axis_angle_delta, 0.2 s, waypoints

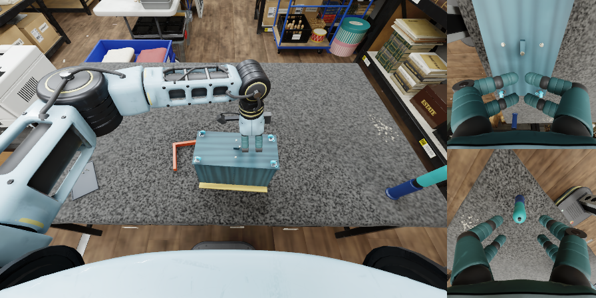R 336 -664 1053, 0 1 -100, -70 71 1, 56, tips 19 -36 131, 19 36 131, -19 36 131, -19 -36 131. L 435 -91 991, -1 -14 -99, 100 -7 0, 7, tips 19 12 110, 19 -12 109, -19 -11 110, -19 12 109. Base. Head 0 58. Camera 122 -4 1452, 53 0 -85, 0 -100 0

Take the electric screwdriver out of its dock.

right position: -0.3 -1.1 -0.1; rotation: -0.99 -0.07 -0.13 0.6; gripper: 5.6; thumb: 0.0 0.0 0.0; index: 0.0 0.0 0.0; middle: 0.0 0.0 0.0; ring: 0.0 0.0 0.0
left position: 0.0 0.0 0.0; thumb: 0.0 -0.1 0.0; index: 0.0 0.1 0.1; middle: 0.0 0.1 0.0; ring: 0.0 0.0 0.0
base: 0.0 0.0 0.0
